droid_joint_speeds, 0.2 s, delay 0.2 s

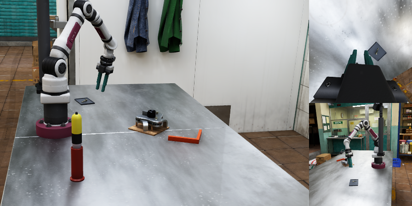R joints -47 33 103 6 53 146, 233 336 868, -18 16 -97, -77 59 24, 22. Camera -17 -1705 1391, 25 93 -28, 97 -25 4

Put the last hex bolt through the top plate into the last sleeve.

[-0.38, 0.77, -1.19, -0.42, 0.97, 0.48, 0.76]
